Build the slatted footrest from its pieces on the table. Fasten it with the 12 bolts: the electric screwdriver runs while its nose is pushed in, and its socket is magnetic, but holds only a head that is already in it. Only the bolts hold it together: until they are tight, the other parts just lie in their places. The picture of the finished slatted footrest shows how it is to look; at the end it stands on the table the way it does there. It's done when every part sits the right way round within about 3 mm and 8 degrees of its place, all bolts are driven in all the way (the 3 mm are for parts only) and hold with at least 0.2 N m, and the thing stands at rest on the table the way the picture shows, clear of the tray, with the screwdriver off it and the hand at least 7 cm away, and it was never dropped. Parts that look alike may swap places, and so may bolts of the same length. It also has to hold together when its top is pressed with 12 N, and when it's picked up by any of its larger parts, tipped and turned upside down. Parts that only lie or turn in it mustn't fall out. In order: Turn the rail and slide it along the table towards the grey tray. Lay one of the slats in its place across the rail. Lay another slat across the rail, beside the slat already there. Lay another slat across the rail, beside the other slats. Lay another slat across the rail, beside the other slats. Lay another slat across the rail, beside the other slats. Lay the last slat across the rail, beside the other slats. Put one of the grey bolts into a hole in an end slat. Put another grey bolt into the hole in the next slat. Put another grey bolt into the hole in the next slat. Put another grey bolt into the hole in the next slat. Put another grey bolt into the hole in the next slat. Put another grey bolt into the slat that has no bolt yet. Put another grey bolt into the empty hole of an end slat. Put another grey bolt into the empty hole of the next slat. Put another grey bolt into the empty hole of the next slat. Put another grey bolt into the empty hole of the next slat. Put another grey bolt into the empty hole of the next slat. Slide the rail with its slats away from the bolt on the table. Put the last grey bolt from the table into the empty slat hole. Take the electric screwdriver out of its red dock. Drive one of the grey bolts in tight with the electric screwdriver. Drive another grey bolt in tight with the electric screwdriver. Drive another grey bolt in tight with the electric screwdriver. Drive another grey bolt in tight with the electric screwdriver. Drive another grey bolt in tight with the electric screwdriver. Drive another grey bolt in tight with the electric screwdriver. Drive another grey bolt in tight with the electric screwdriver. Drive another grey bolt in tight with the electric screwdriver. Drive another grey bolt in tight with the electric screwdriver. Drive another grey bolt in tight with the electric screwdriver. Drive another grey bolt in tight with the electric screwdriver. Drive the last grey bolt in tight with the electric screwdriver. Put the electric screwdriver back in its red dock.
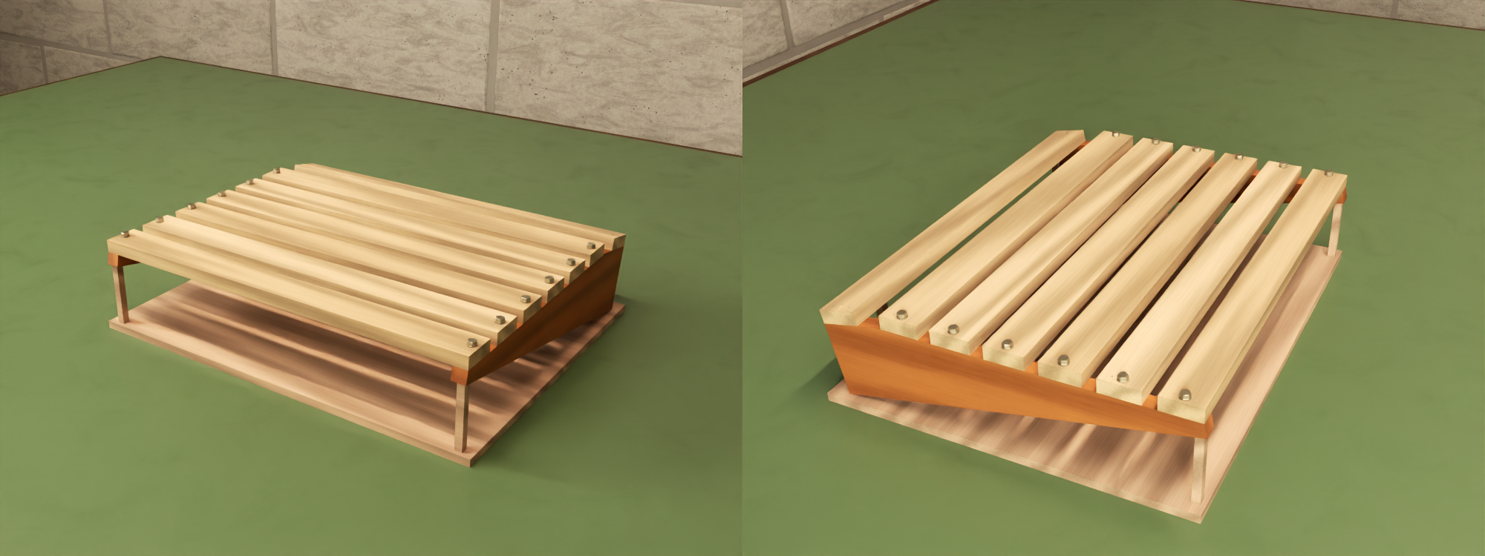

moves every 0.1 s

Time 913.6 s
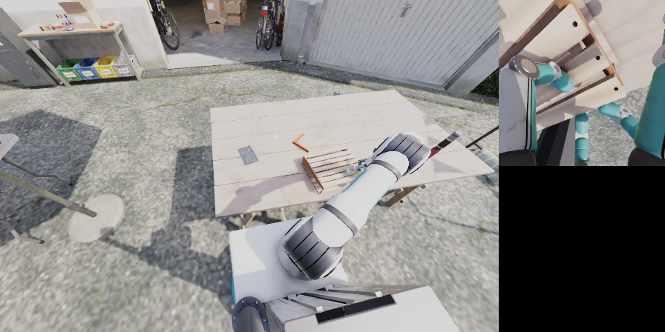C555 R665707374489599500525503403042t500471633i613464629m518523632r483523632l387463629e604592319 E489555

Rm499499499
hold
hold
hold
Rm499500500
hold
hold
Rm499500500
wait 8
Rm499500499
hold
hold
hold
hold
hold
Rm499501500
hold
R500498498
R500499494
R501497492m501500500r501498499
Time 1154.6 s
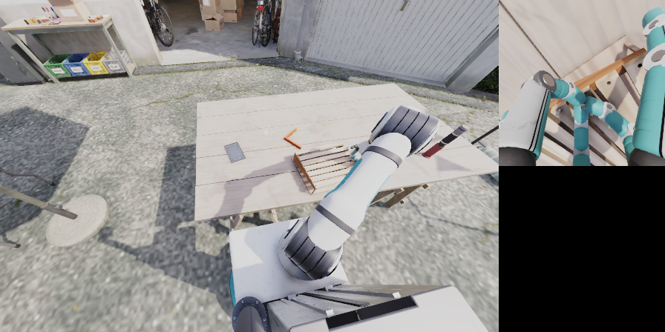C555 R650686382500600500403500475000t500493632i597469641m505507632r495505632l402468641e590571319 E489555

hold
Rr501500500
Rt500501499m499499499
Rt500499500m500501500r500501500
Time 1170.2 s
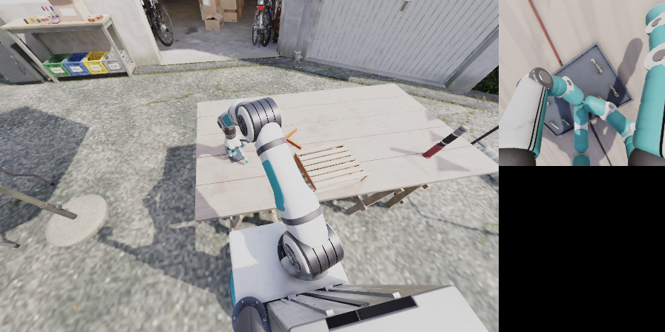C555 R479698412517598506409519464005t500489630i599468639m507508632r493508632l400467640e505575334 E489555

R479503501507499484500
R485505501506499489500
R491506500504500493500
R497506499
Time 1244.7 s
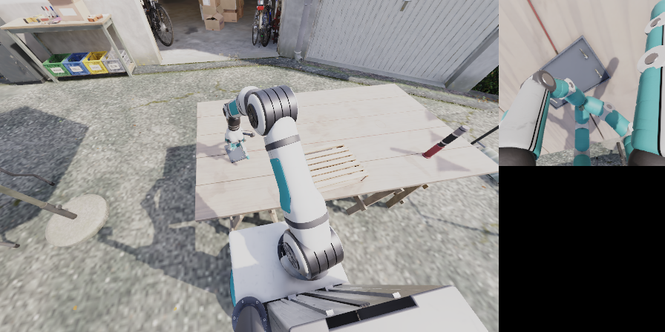C555 R483680407500600500407500463001t500492631i604466637m505506631r495507632l403468641e513563329 E489555

R543472489499501500500
R546478489
R548484490500501500500
R549489490r501499500
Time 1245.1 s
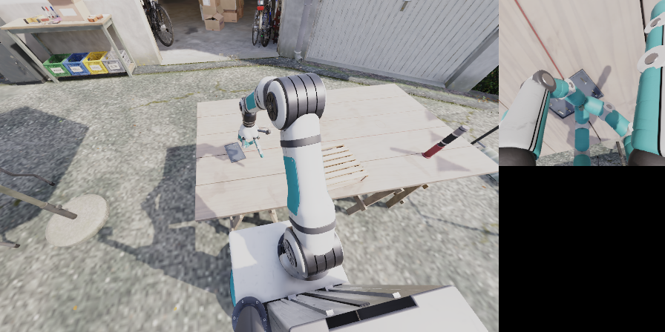C555 R502672403500600500407500464001t500492631i604466637m505506631r495507632l403468641e523552322 E489555

R550493489500501499500
R551495488500502499500
R552497488
R553499488
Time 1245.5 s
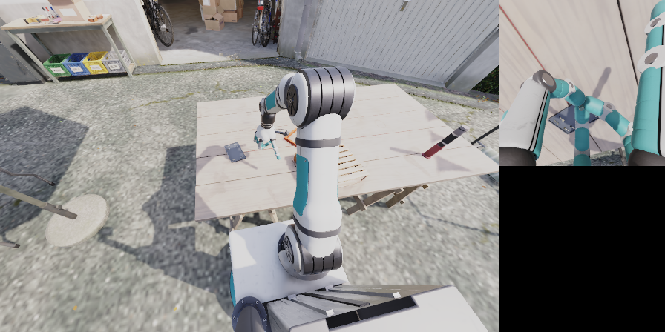C555 R523671398500600500406500466001t500492631i604466637m505506632r495507632l403468641e532547317 E489555

R553500488500501500500
R552501488
R550500488499501499500
R550499489499501499500
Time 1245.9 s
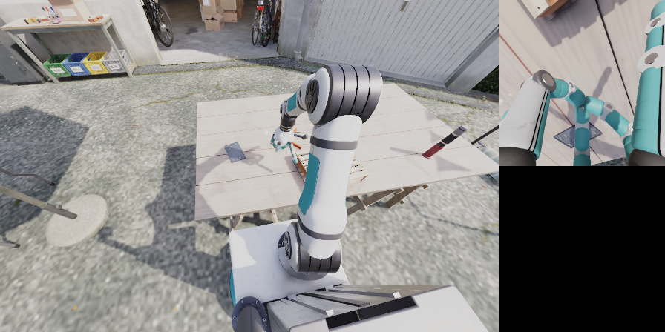C555 R542671394500600500406500467001t500492631i604466637m505506632r495507632l403468641e540544314 E489555

R551498489500501499500
R551497489
R551497488500502500500
R551498487
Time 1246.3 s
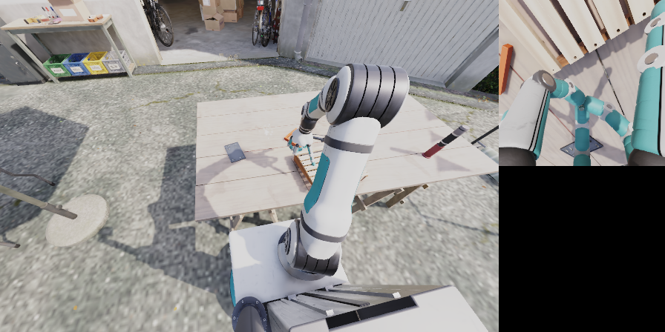C555 R566670388499600499405499469001t500492631i604466637m505506632r495507632l403468641e548543312 E489555

R551499487
R551498487500501499500r501498499
R552498487
R552499487500501499500
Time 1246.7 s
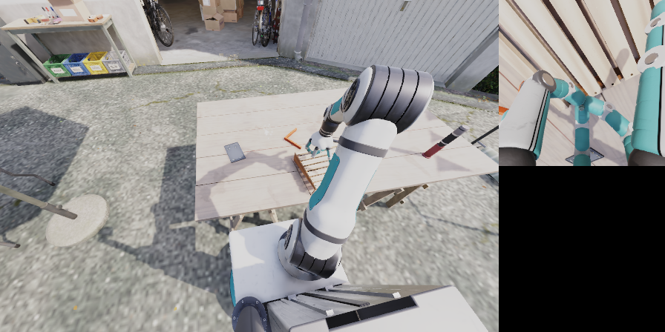C555 R588670383499600499404499470000t500492631i604466637m506506632r495507632l403468641e556544310 E489555

R552499488500501499500
R552499489
R552500490500501500500
R551501490500502500500
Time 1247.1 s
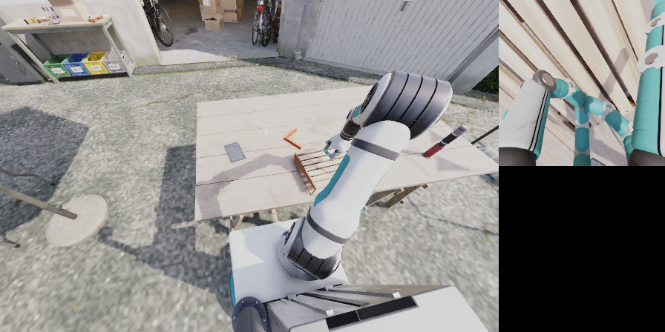C555 R610670378499600500404499472000t500492631i604466637m506506632r495507632l403468641e565546309 E489555

R551500489
R551499487500501499500
R552499487500501499500
R551504488500501499500
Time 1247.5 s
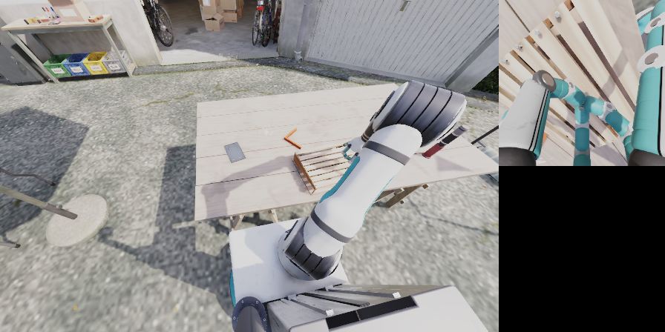C555 R632671373499600499404499474000t500492631i604466637m506506632r495507632l403468641e575551309 E489555

R550510490500501499500
R544512490r500498499
R537512490500501500500
R527510491
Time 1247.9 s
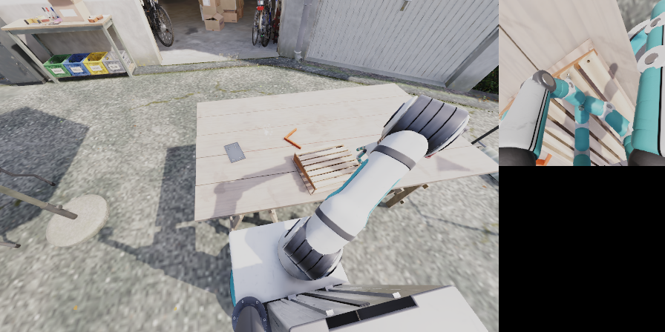C555 R650676369499600499403499475000t500492631i604466637m505506632r495507632l403468641e586559310 E489555

R518507494
R509503497
hold
hold
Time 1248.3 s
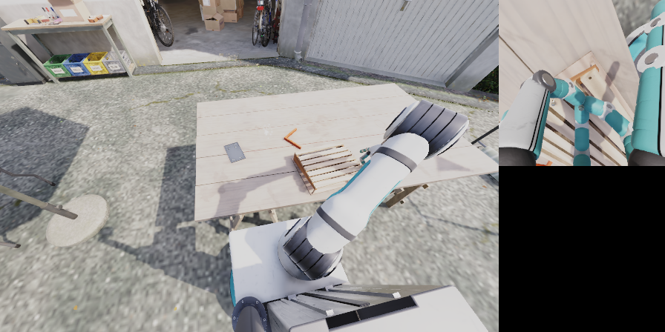C555 R653678368499600499403499475000t500492631i604466637m505506632r495507632l403468641e589562311 E489555

hold
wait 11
R500500498
R501504495
R502509492
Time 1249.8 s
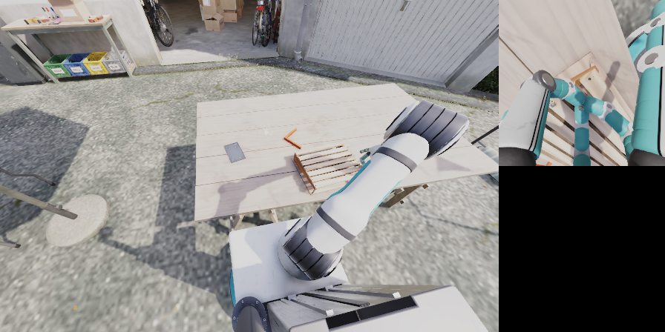C555 R653678368499600499403499475000t500492631i604466637m505506632r495507632l403468641e589562311 E489555

R502513490500501499500
R502513491r501499499
R500509494
R499505497
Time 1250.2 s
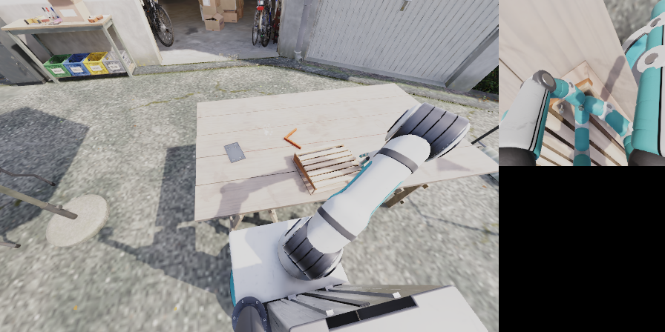C555 R654684365500600499403500476000t500492631i604466637m505506632r495507632l403468641e591563310 E489555

hold
hold
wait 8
R500500499
R500502499
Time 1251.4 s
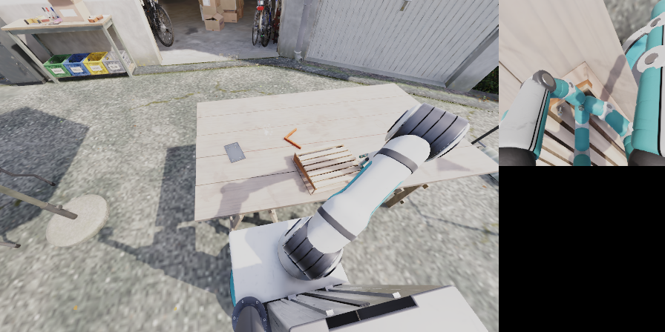C555 R655685364500600499403500476000t500492631i604466637m505506632r495507632l403468641e591564311 E489555

R499504499
R499504499
R499502499
Rt500502498r500499500
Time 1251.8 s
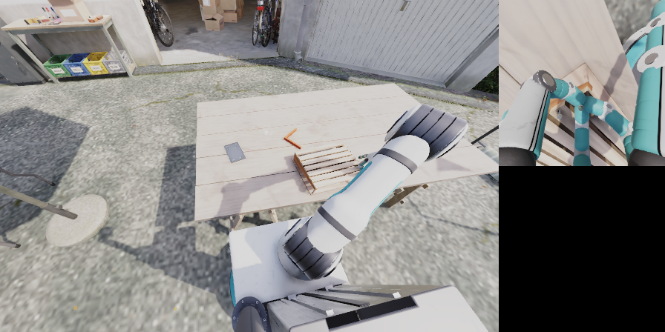C555 R655686365500600499403500476000t500493631i604466637m505506631r495506631l403468641e592564311 E489555

R499501499t500501500r501499500
Rr501499500
hold
hold
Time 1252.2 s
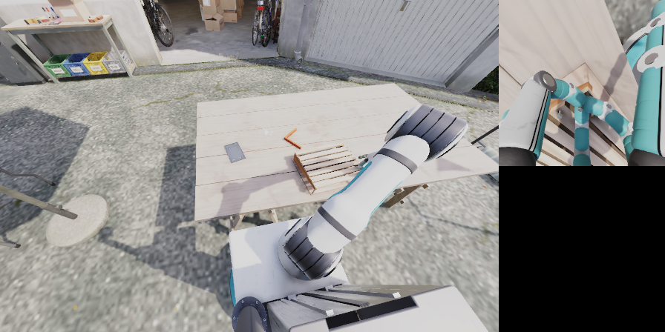C555 R655686365500600499403500476000t500493631i604466637m505506631r496506631l403468641e592564311 E489555

hold
hold
hold
hold
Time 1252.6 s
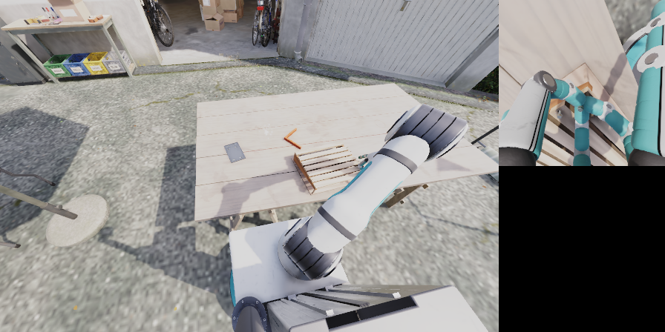C555 R655686365500600499403500476000t500493631i604466637m505506631r496506631l403468641e592564311 E489555

hold
R499502499
hold
hold
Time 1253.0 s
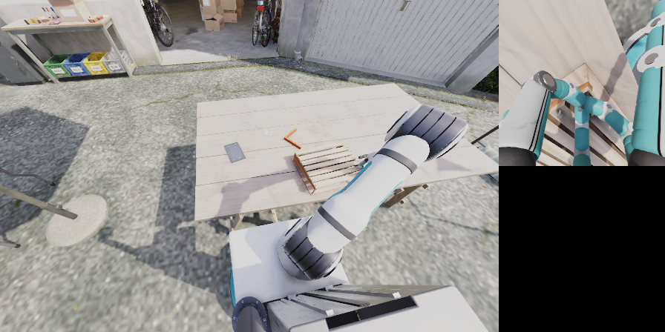C555 R655686365500600499403500476000t500493631i604466637m505506631r496506631l403468641e592564311 E489555

hold
hold
hold
Rt500501499
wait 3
Rm499500500
R500499498
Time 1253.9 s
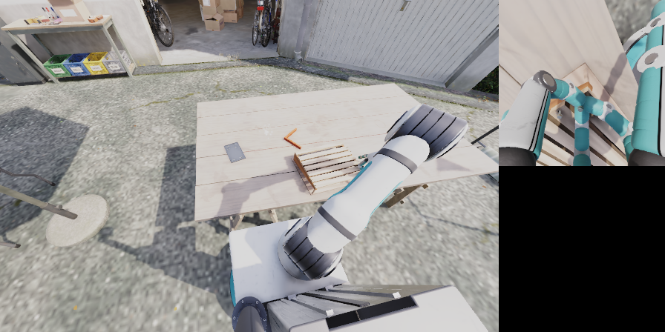C555 R655686365500600499403500476000t500493631i604466637m505506631r496506631l403468641e592564311 E489555

R500495498
R500494499
hold
hold
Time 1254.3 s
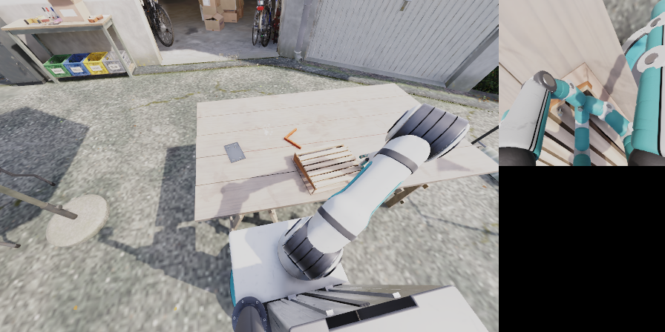C555 R655685364500600499403500476000t500493631i604466637m505506631r496506632l403468641e591564311 E489555

hold
hold
hold
R499499499
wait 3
R499499499
R498499499
R497499499
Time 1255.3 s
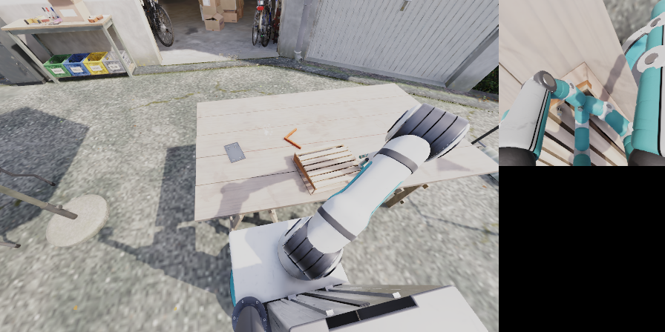C555 R654685364500600499403500476000t500493631i604466637m505506631r496506632l403468641e591564311 E489555

R498501499
R500502499
R500503499
R499502499
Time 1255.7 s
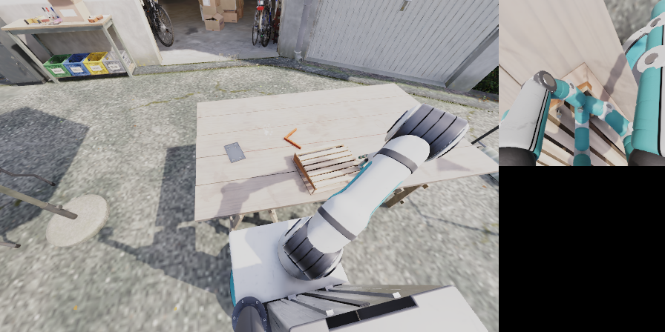C555 R654686364500600499403500476000t500494631i604466637m505506631r496506632l403468641e591564311 E489555

hold
R499501499
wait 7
R499500499
R499497499
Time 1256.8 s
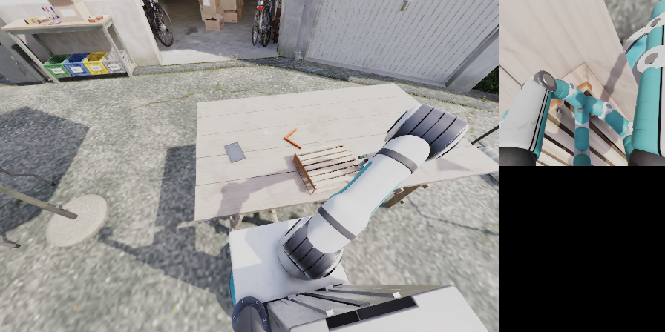C555 R654686364500600499403500476000t500493631i604466637m505506631r496506631l403468641e591564311 E489555

R498494499
hold
hold
hold
R500498500
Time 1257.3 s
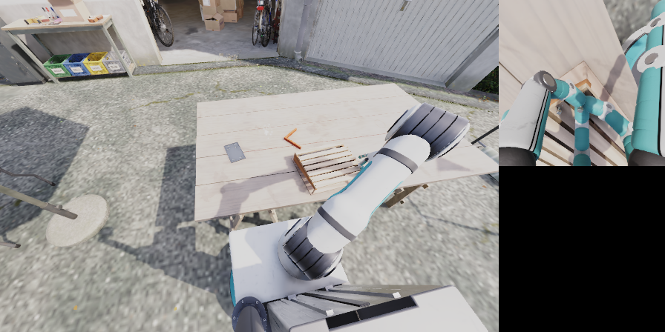C555 R654685364500600499403500476000t500493631i604466637m505506631r496506632l403468641e591563310 E489555

hold
hold
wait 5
R500500499
R500501500r501499499
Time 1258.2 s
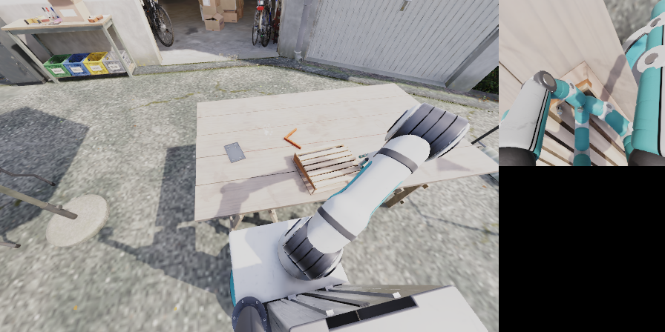C555 R654685364500600499403500476000t500493631i604466637m505506631r496506632l403468641e591563311 E489555

R499502500
R499502499
R499503498
hold
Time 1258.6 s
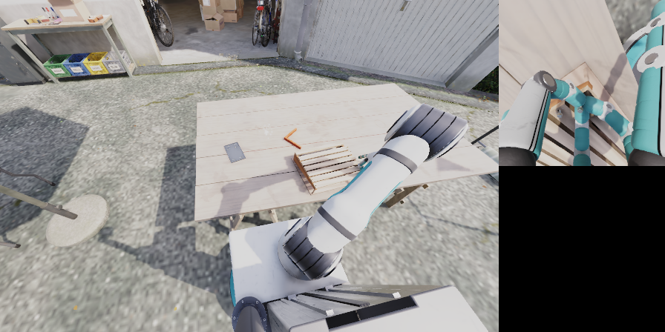C555 R654686365500600499403500476000t500493631i604466637m505506631r496506631l403468641e591564311 E489555

hold
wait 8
R499499499
R499496499
R499495499
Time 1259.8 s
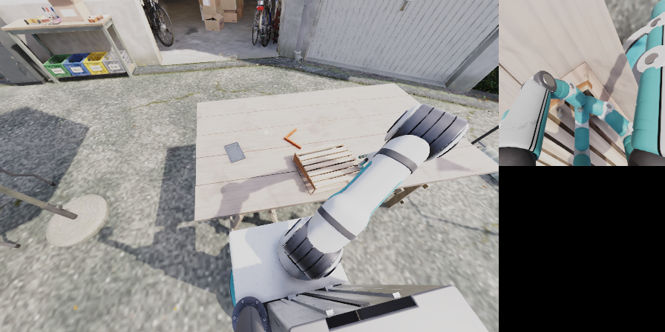C555 R654686365500600499403500476000t500493631i604466637m505506631r496506631l403468641e591564311 E489555

R499495499
hold
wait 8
R499500499
hold
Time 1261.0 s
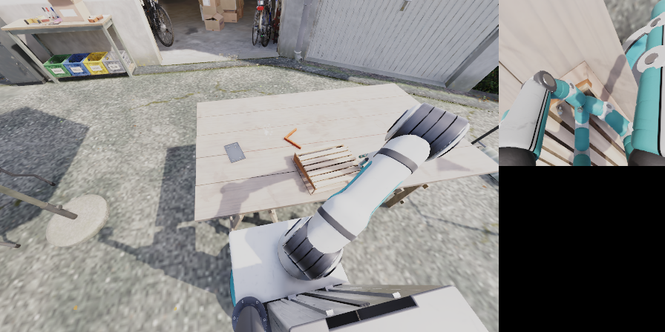C555 R654685365500600499403500476000t500493631i604466637m505506631r496506631l403468641e591563311 E489555

R499501499
R500502499
R500503499
R500502499
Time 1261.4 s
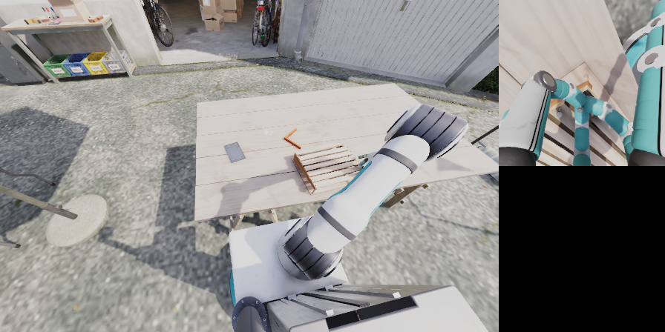C555 R654686365500600499403500476000t500493631i604466637m505506631r496506631l403468641e591564311 E489555

R499501499
hold
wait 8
R499498499
R499496499
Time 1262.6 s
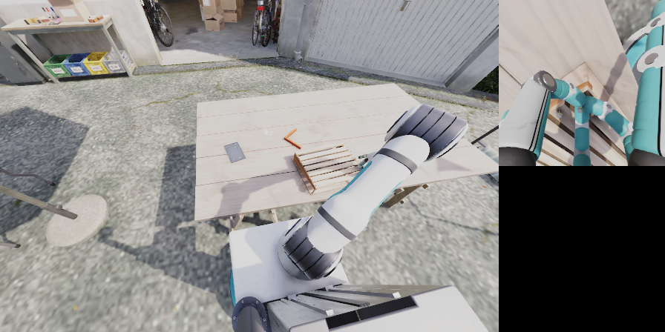C555 R654686365500600499403500476000t500493631i604466637m505506631r496506631l403468641e591564311 E489555

R499496499
R499497499
hold
R499498499
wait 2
